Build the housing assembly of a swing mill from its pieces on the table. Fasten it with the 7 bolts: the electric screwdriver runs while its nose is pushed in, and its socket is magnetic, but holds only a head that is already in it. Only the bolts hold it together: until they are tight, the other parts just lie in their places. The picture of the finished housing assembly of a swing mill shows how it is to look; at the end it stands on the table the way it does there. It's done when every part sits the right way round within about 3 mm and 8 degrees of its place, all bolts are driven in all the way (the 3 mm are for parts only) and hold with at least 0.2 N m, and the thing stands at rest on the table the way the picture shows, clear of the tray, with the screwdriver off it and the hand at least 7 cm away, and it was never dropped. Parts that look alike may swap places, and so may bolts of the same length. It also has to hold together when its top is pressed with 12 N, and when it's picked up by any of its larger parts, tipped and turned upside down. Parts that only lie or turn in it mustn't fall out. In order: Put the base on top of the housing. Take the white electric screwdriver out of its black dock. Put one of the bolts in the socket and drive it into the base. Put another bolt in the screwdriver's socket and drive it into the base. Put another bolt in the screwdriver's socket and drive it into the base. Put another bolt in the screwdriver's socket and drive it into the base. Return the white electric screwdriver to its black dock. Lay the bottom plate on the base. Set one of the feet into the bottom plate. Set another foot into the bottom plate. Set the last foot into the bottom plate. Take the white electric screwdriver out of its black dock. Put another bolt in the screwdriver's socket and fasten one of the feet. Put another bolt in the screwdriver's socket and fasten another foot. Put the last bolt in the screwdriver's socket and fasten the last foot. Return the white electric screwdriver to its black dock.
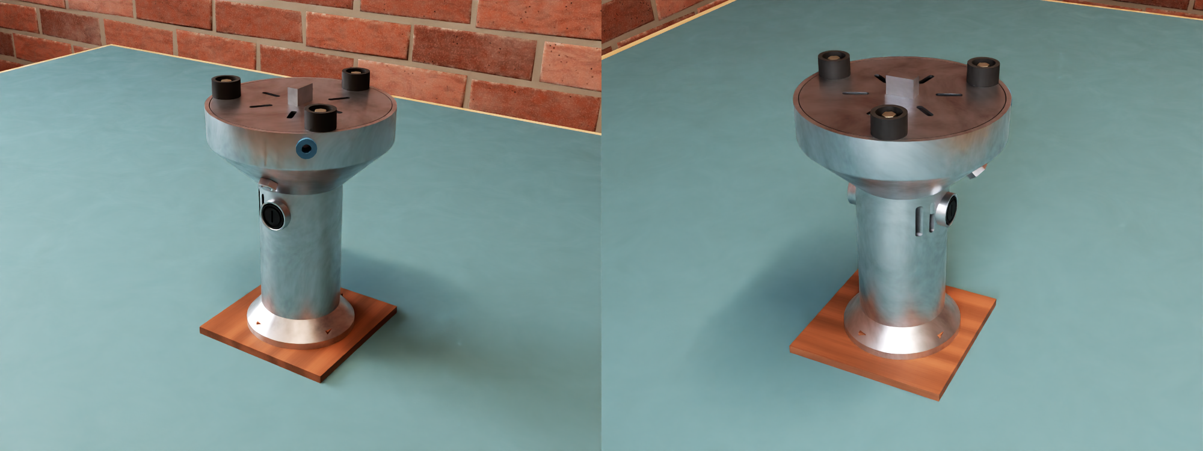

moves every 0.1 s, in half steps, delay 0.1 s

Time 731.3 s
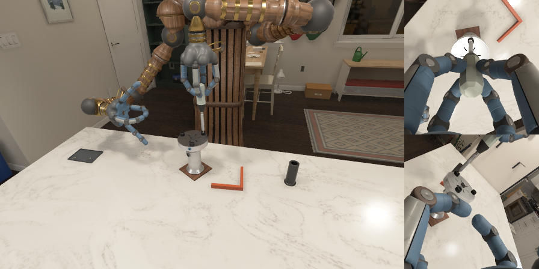C532 R433604461596509472472499404009t500486663i646500657m500514663r356500659e385626579 L496574450501600498598498480027t500523678i524501678m500476678r477500678e598515462

Lt502475485
Lt502475485
Lt502475485m500533478
Lt502476485
Lt502475485
Lt502475485
Lt502475485
Lt502475485
Lt502475485
Lt502475485
Lt502475485
Lt502475485
Lt502475485
Lt502475485
Lt502475485
Lt502475485
Lt502475485
Lt502475485
Lt502475485
Lt502475485
Lt502475485
Lt502475485
Lt502475485
Lt502475485
Lt502475485
Lt502475485
Lt502475485
Lt502475485
Lt502475485
Lt502475485
Lt502475485
Lt502475485
Lt502475485r528501483
Lt502475485
Lt502475485
Lt502475485
Lt502475485m500533478
Lt502475485
Lt502475485
L503498502t502475485
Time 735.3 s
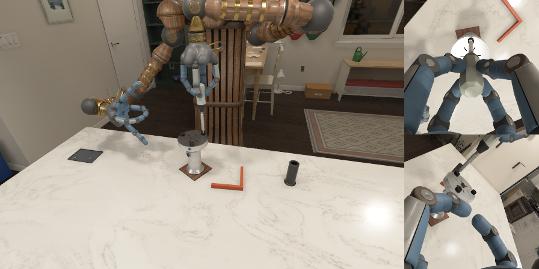C532 R433604461596509472472499404009t500486663i646500657m500514663r356500659e385626579 L496574450501600498598498480027t500523678i524500678m500476678r477501678e598515462

L503500502t502475485
Lt502475485
Lt502475485
L503496502t502475485
Lt502475485
Lt502475485
Lt502475485
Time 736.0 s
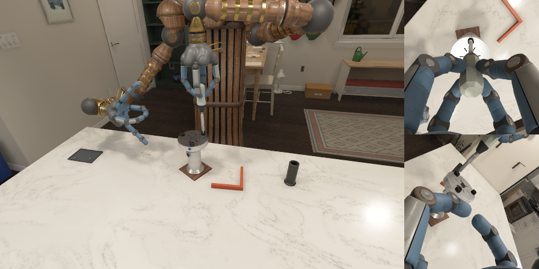C532 R433604461596509472472499404009t500486663i646500657m500514663r356500659e385626579 L496574450501600498598498480027t500523678i524500678m500476678r477500678e598515462

Lt502475485
Lt502475485
Lt502475485r528500483
Lt502475485
Lt502475485
Lt502475485
Lt502475485
Lt502475485
Lt502475485
Lt502475485
Lt502475485
Lt502475485
Lt502475485
Lt502475485
Lt502475485
Lt502475485
Lt502475485
Lt502475485
Lt502475485
Lt502475485
Lt502475485
Lt502475485
Lt502475485
Lt502475485
Lt502475485
Lt502475485
Lt502475485
Lt502475485
Lt502475485
Lt502475485
Lt502475485
Lt502475485
Lt502475485
Lt502475485
Lt502475485
Lt502475485
Lt502475485
Lt502475485
Lt502475485
Lt502475485
Lt502475485
Lt502475485
Lt502475485
Lt502475485m500533479
Lt502475485
Lt502475485
Lt502475485
Lt502475485
Lt502475485
Lt502475485
Lt502475485
Lt502475485
Lt502475485
Lt502475485
Lt502475485
Lt502475485
Lt502475485
Lt502475485
Lt502475485
Lt502475485
Lt502475485
Lt502475485
Lt502475485
Lt502475485
Lt502475485
Lt502475485
Lt502475485
Lt502475485
Lt502475485
Lt502475485
L503498502t502475485
L503502502t502475485
L503504502t502475485i469501481
Lt502475485
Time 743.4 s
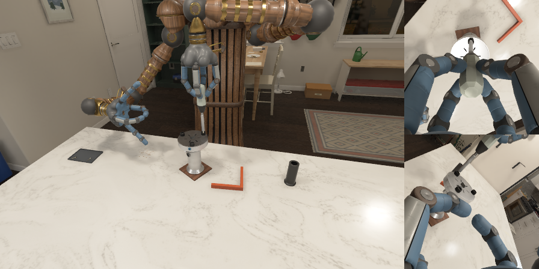C532 R433604461596509472472499404009t500486663i646500657m500514663r356500659e385626579 L496575450501600498598498480027t500523678i524500678m500476678r477500678e598516462

L503498502t502475485
Lt502475485
Lt502475485
Lt502475485
Lt502475485
Lt502475485i469501480
Lt502475485
Lt502475485m501532479
Lt502475485
Lt502475485
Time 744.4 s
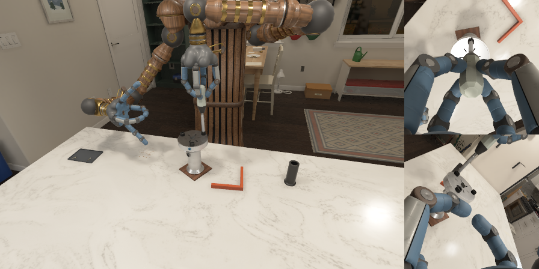C532 R433604461596509472472499404009t500486663i646500657m500514663r356500659e385626579 L496576450501600498598498480027t500523678i524501678m500476678r477500678e598516462

Lt502475485
Lt502475485
Lt502475485
Lt502475485
Lt502475485
Lt502475485
Lt502475485
Lt502475485m500532479
Lt502475485
Lt502475485
Lt502475485
Lt502475485
Lt502475485
Lt502475485
Lt502475485
Lt502475485
Lt502475485
Lt502475485
Lt502475484
Lt503475484
Lt503475484
Lt503475485
Lt503475485
Lt503475485
Lt503475485
Lt503475485
Lt503475485
Lt503475485
Lt503475485
Lt503475485
Lt503475485m499532479
Lt503475485i469500480
Lt503475485r528501482
Lt503475485
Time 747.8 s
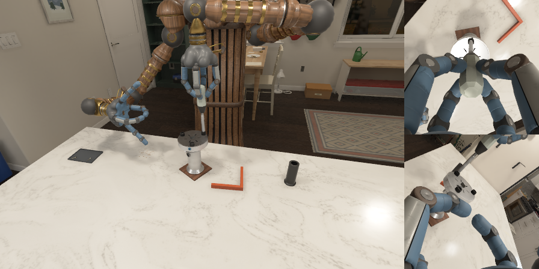C532 R433604461596509472472499404009t500486663i646500657m500514663r356500659e385626579 L496576450501600498598498480027t500523678i524500678m500476678r477500678e598516462

Lt503475485
Lt503475485m501532479
Lt503475485
Lt502475485r528500482
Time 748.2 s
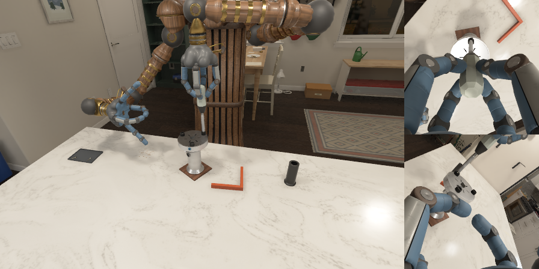C532 R433604461596509472472499404009t500486663i646500657m500514663r356500659e385626579 L496576450501600498598498480027t500523678i523500678m499476678r477501678e598516462

Lt502475485
Lt502475485
Lt502475485
Lt502475485
Lt502475485
Lt502475485i469501481
Lt502475485
Lt502475485
Lt502475485
Lt502475485
Lt502475485
Lt502475485
Lt502475485
Lt502475485
Lt502475485
Lt502475485
Lt502475485
Lt502475485
Lt502475485
Lt502475485i470502481
Lt502475485
Lt502475485r528499483
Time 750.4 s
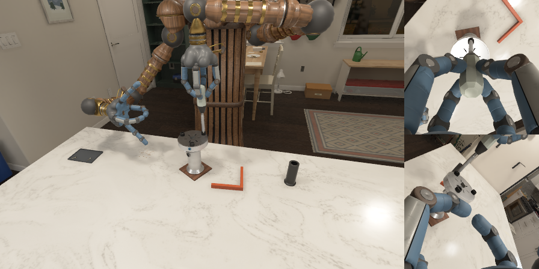C532 R433604461596509472472499404009t500486663i646500657m500514663r356500659e385626579 L496576450501600498598498480027t500523678i524500678m500476678r477501678e598516462

Lt502475485
Lt502475485
Lt502475485
Lt502475485i469501481
Lt502475485r528500482
L503500502t502475485
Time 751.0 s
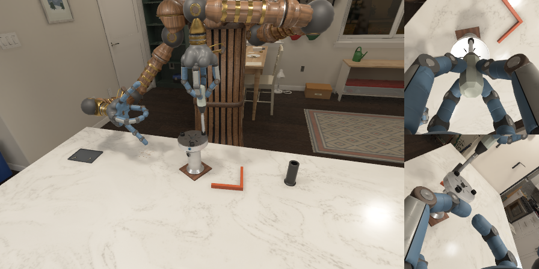C532 R433604461596509472472499404009t500486663i646500657m500514663r356500659e385626579 L496576450501600498598498480027t500523678i524501678m500476678r477500678e598516462

L502502504t502475485
L502502504t502475485
L503500502t502475485
Lt502475485
Lt502475485
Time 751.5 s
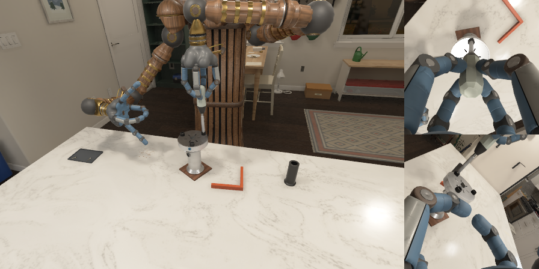C532 R433604461596509472472499404009t500486663i646500657m500514663r356500659e385626579 L496576450501600498598498480027t500523678i524501678m500476678r477500678e598516462

Lt502475485
Lt502475485
Lt502475485
Lt502475485
Lt502475485i469500481r528501483
Lt502475485
Lt502475485
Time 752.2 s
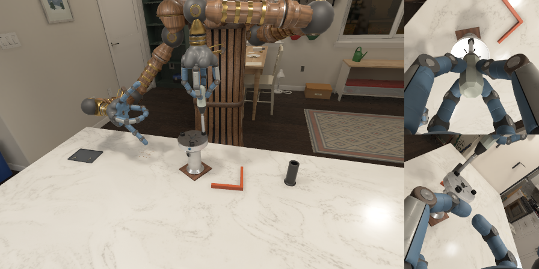C532 R433604461596509472472499404009t500486663i646500657m500514663r356500659e385626579 L496576450501600498598498480027t500523678i524500678m500476678r477500678e598516462

Lt502475485
Lt502475485
Lt502475485
Lt502475485
Lt502475485
Lt502475485
Lt502475485
Lt502475485
Lt502475485
Lt502475485
Lt502475485
Lt502475485
Lt502475485
Lt502475485
Lt502475485
Lt502475485
Lt502475485r528500483
Lt502475485
Lt502475485
Lt502475485
Lt502475485
Lt502475485
Lt502475485i469501481
Lt502475485
Lt502475485
Lt502475485
Lt502475485
Lt502475485
Lt502475485
Lt502475485
Lt502475485
Lt502475485
Lt502475485
Lt502475485
Lt502475485
Lt502475485
Lt502475485
Lt502475485
Lt502475485
Lt502475485
Lt502475485
Lt502475485
Lt502475485
Lt502475485
Lt502475485
Lt502475485
Lt502475485
Lt502475485
Lt502475485
Lt502475485
Lt502475485
Lt502475485
Lt502475485
Lt502475485
Lt502475485
Lt502475485
Lt502475485
Lt502475485
Lt502475485
Lt502475485
Lt502475485
Lt502475485
Lt502475485
Lt502475485
Lt502475485
Lt502475485
Lt502475485
Lt502475485
Lt502475485
Lt502475485
Lt502475485
Lt502475485
Lt502475485
Lt502475485
Lt502475485
Lt502475485
Lt502475485
Lt502475485
Lt502475485
Lt502475485
Lt502475485
Lt502475485
Lt502475485
Lt502475485
Lt502475485
Lt502475485
Lt502475485
Lt502475485
Lt502475485
Lt502475485
Lt502475485
Lt502475485
Lt502475485
Lt502475485
Lt502475485
Lt502475485
Lt502475485
Lt502475485
Lt502475485
Lt502475485
Lt502475485
Lt502475485
Lt502475485
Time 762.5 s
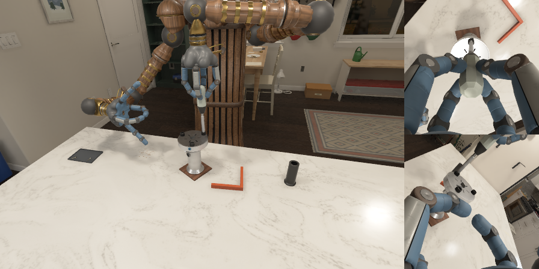C532 R433604461596509472472499404009t500486663i646500657m500514663r356500659e385626579 L496576450501600498598498480027t500523678i524500678m500476678r477500678e598516462

Lt502475485
Lt502475485
Lt502475485
Lt502475485
Lt502475485
Lt502475485r528501483
Lt502475485
Lt502475485
Lt502475485
Lt502475485
Lt502475485
Lt502475485
Lt502475485
Lt502475485
Lt502475485
Lt502475485
Lt502475485
Lt502475485
Lt502475485
Lt502475485
Lt502475485
Lt502475485
Lt502475485
Lt502475485
Lt502475485
Lt502475484
Lt502475484
Lt502475485
Lt502475485
Lt502475485
Lt502475485
Lt502475485
Lt502475485
Lt502475485
Lt502475485
Lt502475485r528500483
Lt502475485
Lt502475485
Lt502475485
Lt502475485
Lt502475485
Lt502475485
Lt502475485
Lt502475485
Lt502475485
Lt502475485
Lt502475485
Lt502475485
Lt502475485
Lt502475485
Lt502475485i469500480
Lt502475485
Lt502475485
Lt502475485m500533479
Lt502475485
Lt502475485
Lt502475485
Lt502475485
Lt502475485
Lt502475485
Lt502475485
Lt502475485
Lt502475485
Lt502475485
Lt502475485
Lt502475485
Lt502475485
Lt502475485
Lt502475485
Lt502475485
Lt502475485
Lt502475485
Lt502475485
Lt502475485
Lt502475485
Lt502475485
Lt502475484
Lt502475484
Lt502475485m501533479
Lt502475485
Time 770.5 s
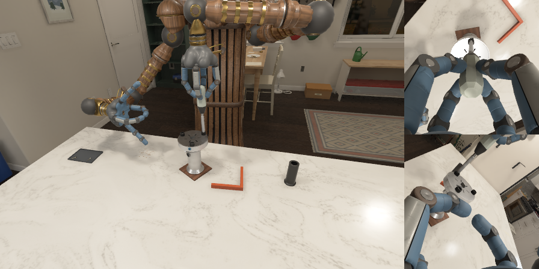C532 R433604461596509472472499404009t500486663i646500657m500514663r356500659e385626579 L496576450501600498598498480027t500522678i524500678m500476678r477500678e598516462

Lt502475485
Lt502475485
Lt502475485
Lt502475485
Lt502475485
Lt502475485i469501481
Lt502475485
Lt502475484
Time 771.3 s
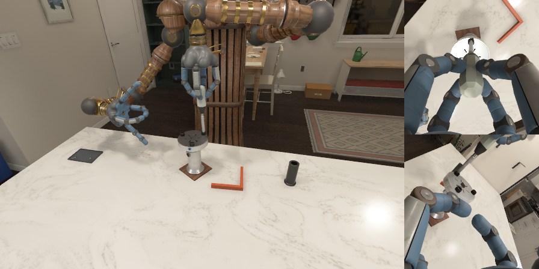C532 R433604461596509472472499404009t500486663i646500657m500514663r356500659e385626579 L496576450501600498598499480027t500522678i524500678m500476678r477500678e598516462

Lt502475484
Lt502475484
Lt502475485
Lt502475485
Lt502475485
Lt502475484
Lt502475484
Lt502475484
Lt502475485
Lt502475485
Lt502475484
Lt502475484
Lt502475484
Lt502475485
Lt502475485
Lt502475485
Lt502475484
Lt502475484
Lt502475485
Lt502475485
Lt502475485
Lt502475485
Lt502475485
Lt502475485
Lt502475485m500533478
Lt502475485
Lt502475485
Lt502475485
Lt502475485
Lt502475485
Lt502475485
Lt502475485i469500480
Lt502475485
Lt502475485
Lt502475485
Lt502475485
Lt502475485
Lt502475485
Lt502475485
Lt502475485
L503502502t502475485
L503506502t502475485
L503508502t502475485
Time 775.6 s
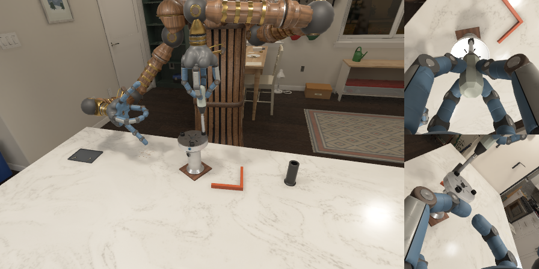C532 R433604461596509472472499404009t500486663i646500657m500514663r356500659e385626579 L496576450501600498598498480027t500522678i524500678m500476678r477500678e598516462

L503508499t502475485
L503510499t502475485
L503510502t502475485
L503508502t502476485
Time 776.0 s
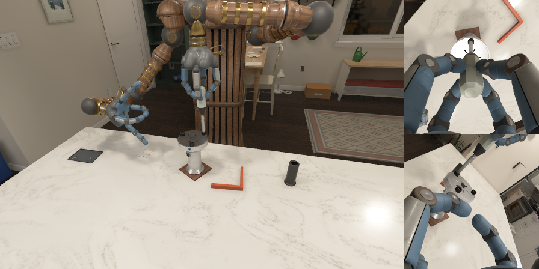C532 R433604461596509472472499404009t500486663i646500657m500514663r356500659e385626579 L496577450501600498598498480027t500522678i524500678m500476678r477500678e599517461

Lt502476485
Lt502476485m501533479
Lt502475485i470501481
Lt502475485
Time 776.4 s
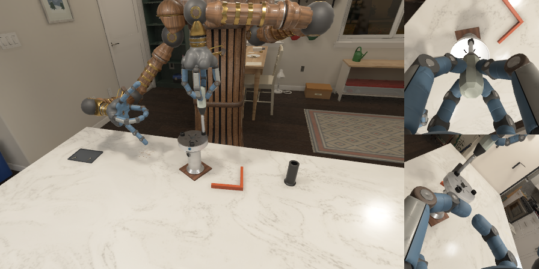C532 R433604461596509472472499404009t500486663i646500657m500514663r356500659e385626579 L496577450501600498598498480027t500522678i523500677m499476678r477500678e599517461

L503510502t502476485e489574485
Lt502476485
L503512499t502475485
Lt500477486i469500480m500532479r531500479
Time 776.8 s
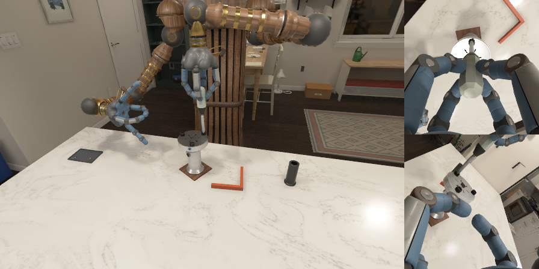C532 R433604461596509472472499404009t500486663i646500657m500514663r356500659e385625579 L496578450501600498598499480027t500522678i524500678m500476678r477500678e598526460

hold
L503512502
R499498502 Lr531500480
R489498505e486492500 Li470501481m501532480
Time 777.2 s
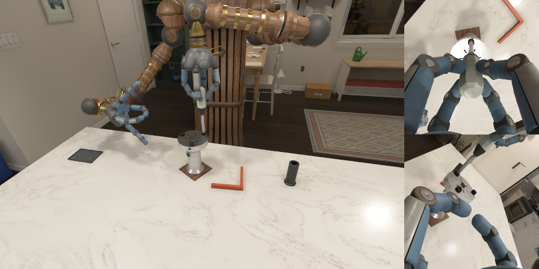C532 R433604461596509472472499404009t500486663i646500657m500514663r356500659e385625579 L496578450501600498598499480027t500522678i523499677m499476678r477501678e597526460

R474498509 Lr531499480
R453498516 L503512502
R439498521499498502500
R429496522495498511500
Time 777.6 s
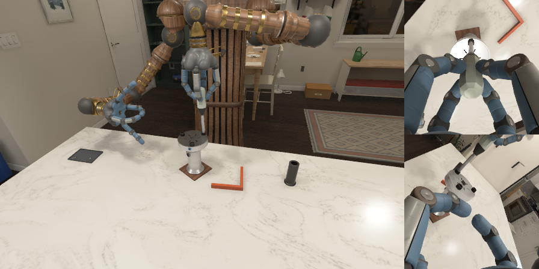C532 R427604463595509472472499404009t500486663i646500657m500514663r356500659e383624581 L496578450501600498598499480027t500522678i523500677m499476678r477500678e597526460

R428494516494498520500e454456500
R442494506491496528500 L504512501
R457496502487494533500
R463500501486494534500 L504512501m502532480
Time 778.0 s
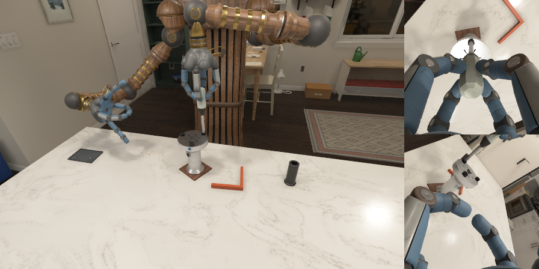C532 R412604466594519473474491404009t500486663i646500657m500514663r355500659e375616582 L496578450501600498598499480027t500522678i523500677m499476678r477500678e598526460

R462500503489494534500
R461500500489492534500e461450490 L503514502
R461502500489490534500
R461502500489490534500 Lm500532480r531500480
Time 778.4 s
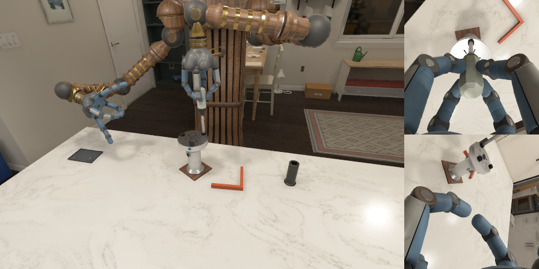C532 R403605466588540474483476404009t500486663i646500657m500514663r355500659e367607580 L496578450501600498598499480027t500522678i523500677m500476678r477500677e598527460

R463504501489490534500
R463506501491488535500
R463506501492486533500 Lm501532480
R461508504493486532500e477456491
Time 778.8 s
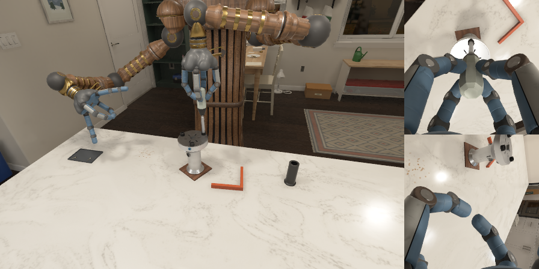C532 R393607466578559477499466406009t500486663i646500657m500514663r355500659e361598578 L496579450501600498598499480027t500522678i523500677m499476678r477500677e598527460

R461512504493486532500
R462512505493484532500
R465514505494484533500
R464514502494484533500 L503514499
